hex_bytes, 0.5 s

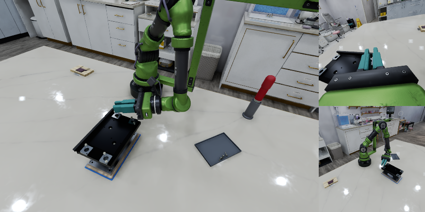R -124 380 410, -99 16 3, 4 3 100, 12. Camera 500, 4 67 74, 100 -6 0

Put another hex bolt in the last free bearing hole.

8B56CA54C76A65AB13DF6
